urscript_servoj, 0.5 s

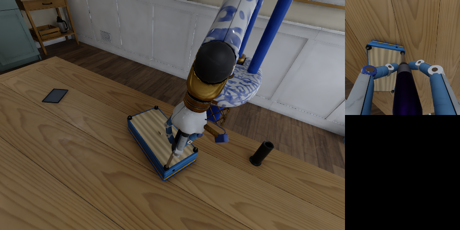R joints -14 35 -9 93 -4 47 52, 580 37 199, 10 -12 -99, 73 -66 16, 24, tips 0 -18 143, 20 11 145, -16 10 144. Torso joints 564. Base. Camera 854 129 577, -67 -30 -68, -48 87 9
servoj([-0.2464, 0.6176, -0.1533, 1.6225, -0.0619, 0.8247, 0.9058])
rq_move(211)
set_thumb([0.000, -0.018, 0.143])
set_index([0.020, 0.011, 0.145])
set_middle([-0.016, 0.010, 0.144])
set_torso([0.564])
set_base([0.000, 0.000, 0.0000])

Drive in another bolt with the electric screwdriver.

servoj([-0.2040, 0.6315, -0.1320, 1.5954, -0.0324, 0.8496, 0.8612])
rq_move(238)
set_thumb([0.000, -0.005, 0.137])
set_index([-0.006, -0.002, 0.129])
set_middle([0.009, 0.000, 0.127])
set_base([0.000, 0.000, -0.0001])
